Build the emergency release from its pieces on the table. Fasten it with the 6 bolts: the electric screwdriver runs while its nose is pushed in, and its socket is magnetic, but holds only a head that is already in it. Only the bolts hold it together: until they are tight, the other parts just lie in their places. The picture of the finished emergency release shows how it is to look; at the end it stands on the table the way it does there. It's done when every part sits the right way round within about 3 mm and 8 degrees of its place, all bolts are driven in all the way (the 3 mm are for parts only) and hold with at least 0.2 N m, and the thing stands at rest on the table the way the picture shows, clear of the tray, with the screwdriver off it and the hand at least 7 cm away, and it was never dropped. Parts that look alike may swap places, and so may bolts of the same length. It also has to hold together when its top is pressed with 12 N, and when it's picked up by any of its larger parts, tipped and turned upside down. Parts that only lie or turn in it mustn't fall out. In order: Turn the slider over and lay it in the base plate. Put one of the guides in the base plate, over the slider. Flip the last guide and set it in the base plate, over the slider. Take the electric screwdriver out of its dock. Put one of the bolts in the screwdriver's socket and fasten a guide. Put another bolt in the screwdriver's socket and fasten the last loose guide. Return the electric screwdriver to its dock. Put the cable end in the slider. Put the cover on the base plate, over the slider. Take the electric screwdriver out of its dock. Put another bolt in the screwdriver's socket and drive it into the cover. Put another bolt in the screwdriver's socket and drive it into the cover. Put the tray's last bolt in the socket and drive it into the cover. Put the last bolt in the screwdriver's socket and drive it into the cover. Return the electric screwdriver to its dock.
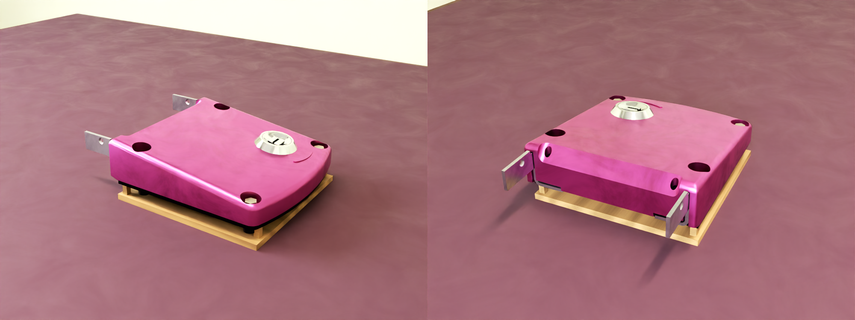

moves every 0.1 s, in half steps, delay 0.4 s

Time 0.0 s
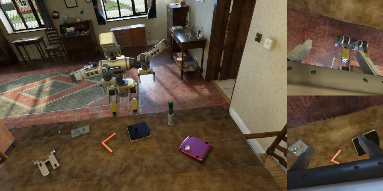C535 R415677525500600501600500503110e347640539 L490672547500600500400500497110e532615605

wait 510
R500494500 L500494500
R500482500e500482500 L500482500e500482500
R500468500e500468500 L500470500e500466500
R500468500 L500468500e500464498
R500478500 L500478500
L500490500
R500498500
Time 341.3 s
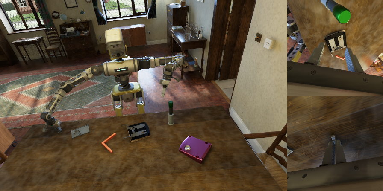C535 R287746498501598521400500504005e312666548 L518679502470591471483465408052e565644582

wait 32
R500498500
R502484500
R502468500
R510452499500502500500
R524444499500506500500
R555458495500512500500
R586478491500518498500
R602490487502522498500
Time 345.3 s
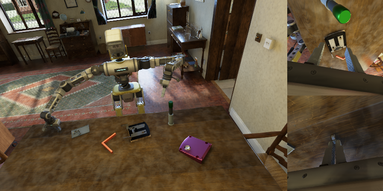C535 R287743498501598521400500504005e311663549 L518679502470591471483465408052e564644582

R605490485502524498500
R607490483500524498500
R607492483500524500500
R607494485500522500500
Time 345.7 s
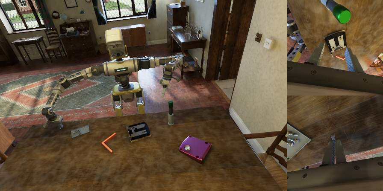C535 R301734496503598520401500515005e309657553 L518679502470591471483465408052e565644582

R606494487500522498500
R604490489500524498500
R604490489500524500500
R606492487500524500500
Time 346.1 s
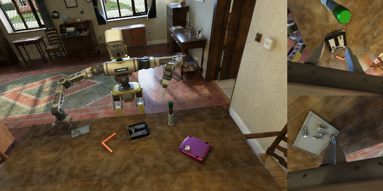C535 R324732493506598520405500532005e310660550 L518679502470591471483465408052e565644582

R609494484500522500500e529534459
R609494484500522500500
R609494486500524500500
R608494488500524498500
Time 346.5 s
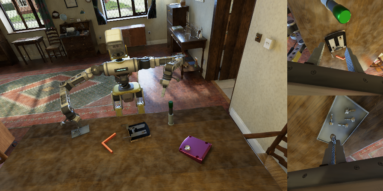C535 R347730490510598519412500547005e314667545 L518679502470591471483465408052e564644582

R606492487500522498500
R607494483500522500500
R609496482500524500500
R607496481500524500500
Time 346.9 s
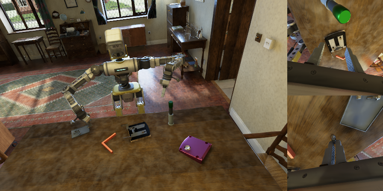C535 R368729487512598517420499560005e320673537 L518679502470591471483465408052e565644582

R603494483500522500500
R603492483498522500500
R605490485498524498500
R604490487500524498500
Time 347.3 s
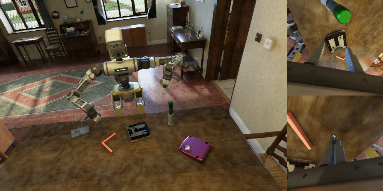C535 R391728484515598515431499573005e332681527 L518679502470591471483465408052e565644582

R604490487500522500500
R605492485500522500500
R605494483500522500500
R603494483498524500500
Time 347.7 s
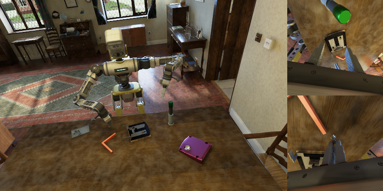C535 R414726481518598512445499583005e348685518 L518679502470591471483465408052e565644582

R599498482498522500500
R584510487498518498500
R566524492500514498500
R534534498500508500500
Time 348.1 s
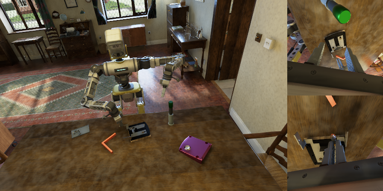C535 R436724477519598510459498591005e367686511 L518679502470591471483465408052e565644582

R510536499
R498526502
hold
hold
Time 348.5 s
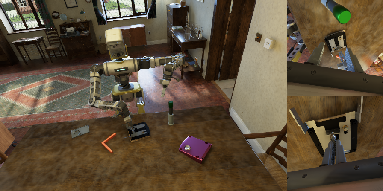C535 R455727475520598507473499596005e383685509 L518679502470591471483465408052e565644582

hold
hold
hold
hold
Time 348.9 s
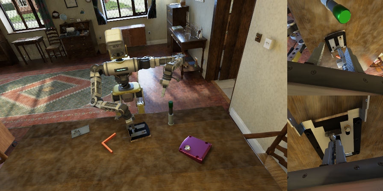C535 R456732475520598507474499596005e384686510 L518679502470591471483465408052e564644582

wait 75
R500502500508502501500
R500506500518502500500
R500506500516500500500
R500504498
R500502498
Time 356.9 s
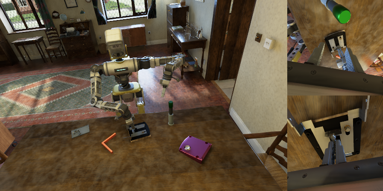C535 R456732475520598509474497597005e385686510 L518679502470591471483465408052e565644582

hold
R502502500
hold
hold
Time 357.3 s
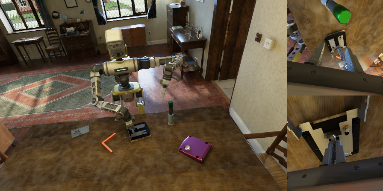C535 R456733475520597516474490596005e387685510 L518679502470591471483465408052e565644582

hold
hold
R500502500
R500504500
R500504500
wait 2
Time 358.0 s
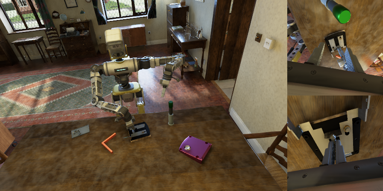C535 R456733475520597515474490596005e387685510 L518679502470591471483465408052e565644582

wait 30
R502502500
R502504502
R502506502498500498500
R504506502
R504506502
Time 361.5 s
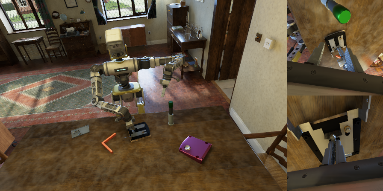C535 R456734475520597515474490596005e387685510 L518679502470591471483465408052e565644582

R504506501
R502506500
R500504500
R500504500
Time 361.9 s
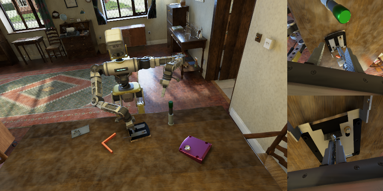C535 R456735475521597515474491596005e387686510 L518679502470591471483465408052e564644582

R500504500
hold
hold
hold
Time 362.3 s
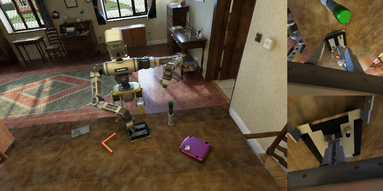C535 R456736475521597515474491596005e387686510 L518679502470591471483465408052e565644582

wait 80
R500504500500500500514
R500504500500500500507
hold
hold
hold
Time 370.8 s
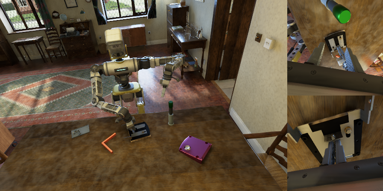C535 R456736475521597514474491596013e387686510 L518679502470591471483465408052e565644582

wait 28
R500500500500500500488
hold
hold
hold
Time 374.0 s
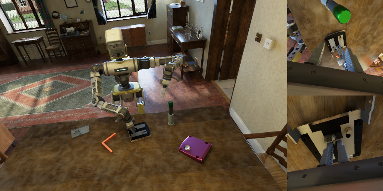C535 R456736475521597515474491596012e387686511 L518679502470591471483465408052e565644582

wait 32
R500500500502500500500
hold
R500500500502500500500
R498502500
hold
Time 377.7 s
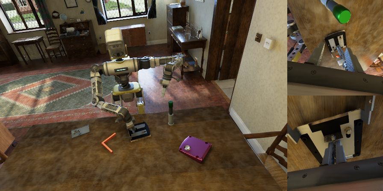C535 R456736475521597515474491596005e387686510 L518679502470591471483465408052e565644582

R500504502
hold
hold
hold
hold
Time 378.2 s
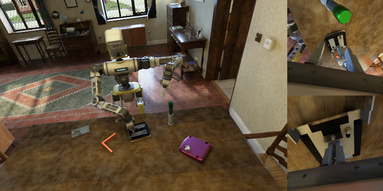C535 R456736475521597516474490596005e388686510 L518679502470591471483465408052e565644582

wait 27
R500504500500500500515
R500504500500500500507
R500502500
hold
hold
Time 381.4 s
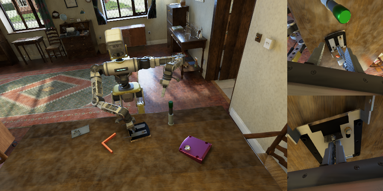C535 R456737475521597516474490596020e388686510 L518679502470591471483465408052e565644582

hold
hold
hold
hold
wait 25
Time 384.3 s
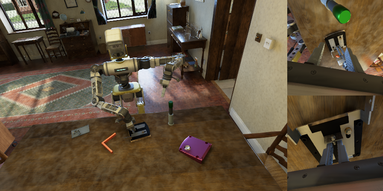C535 R456737475521597515474490596013e387686510 L518679502470591471483465408052e565644582

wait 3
E505501
E524504
E555508
E589512
E616515
E631517
E631518
E615516
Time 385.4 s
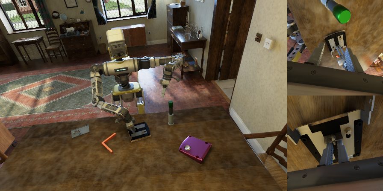C535 R456737475521597515474490596013e387686510 L518679502470591471483465408052e565644582

E585512
E549506
hold
hold
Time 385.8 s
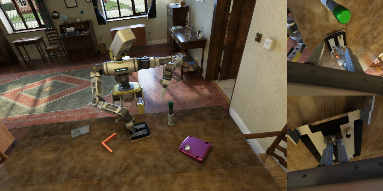C535 R456737475521597515474490596013e387686510 L518679502470591471483465408052e565644582

hold
hold
hold
hold
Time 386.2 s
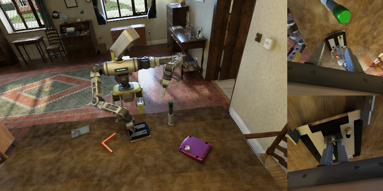C535 R456737475521597515474490596013e387686510 L518679502470591471483465408052e565644582

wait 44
R499488498
R496468498
R492444495499498498500
R485432495497492499500
R471442499493482497500
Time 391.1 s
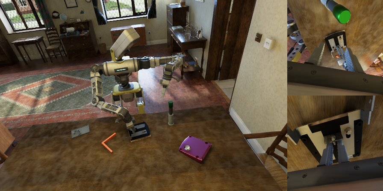C535 R456736475521597516474490596012e387686510 L518679502470591471483465408052e565644582

R460458503488472496500
R450470506487468494500
R451474508487466494500
R451474508487464494500e448502506
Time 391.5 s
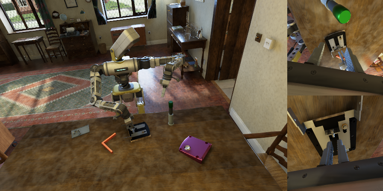C535 R454725474521597515470492595012e385683508 L518679502470591471483465408052e565644582

R452472505485464495500
R453472503485466495500
R453472503485466495500
R453472503485464495500
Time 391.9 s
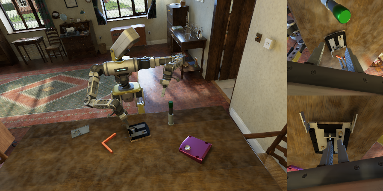C535 R444718476522597510448503585012e374682508 L518679502470591471483465408052e565644582

R453474503486464497500
R451474504486466497500
R449474505485466498500
R451474508485466498500
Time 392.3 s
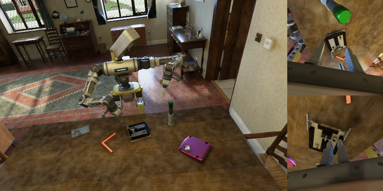C535 R433712477525597505428515568012e362681509 L518679502470591471483465408052e565644582

R452474510485464498500
R453474507485464498500
R452474505485466498500
R452472505483466499500
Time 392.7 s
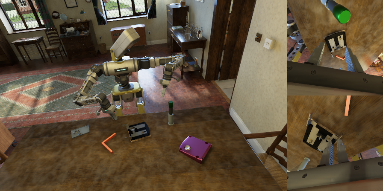C535 R421705478527596500412524541012e349678513 L518679502470591471483465408052e565644582

R452472505483466499500
R452474505484466500500
R453476507484466500500
R453476507484466500500
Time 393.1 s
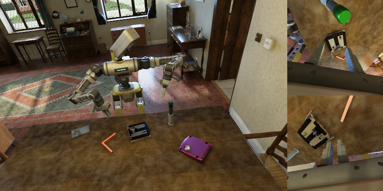C535 R412700479529596496406529517012e341675516 L518679502470591471483465408052e565644582

R450476506482466501500
R450474506482466501500
R449474507482466501500
R450472509483466503500
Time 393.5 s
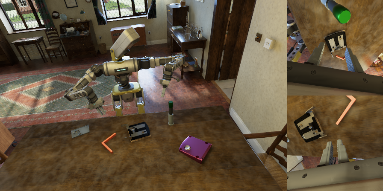C535 R401694481531595491406530486012e329670524 L518679502470591471483465408052e565644582

R451472508481466504500
R455472506480466502500
R454472504480468502500
R454472502483468503500
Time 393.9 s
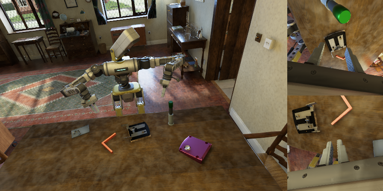C535 R391689482533593486411526462012e322666530 L518679502470591471483465408052e565644582

R459476501486470504500
R469482502488478503500
R479488503491486501500
R489496502496492500500
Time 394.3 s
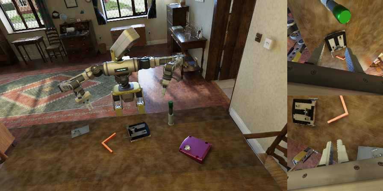C535 R380682483535592481425515435012e313658542 L518679502470591471483465408052e565644582

hold
R499500498
hold
hold
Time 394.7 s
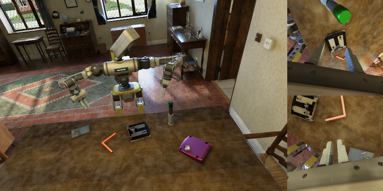C535 R375679484537591479433510426012e310654546 L518679502470591471483465408052e565644582

R502500499 B500500502
R505500497500498500500 L505500504 B499500507
R513500495 L511500510500496500500 B497500515
R520500491500496500500 L516500516500494500500 B495500522
R525500491500494500500 L518500520500494500500 B494500528
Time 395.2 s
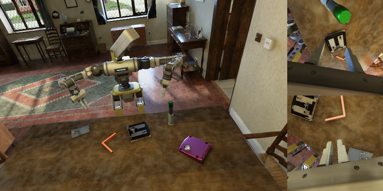C535 R375679484537591479434510426012e310654547 L518679502470591471483465408052e565644582

R524500489500494500500 L518500520500494500500 B493500535
R524500490500494500500 L516500519500494500500 B492500541
R523500493500494500500 L516500519500494500500 B491499547
R524500494500494500500 L513500520500494500500 B490499553
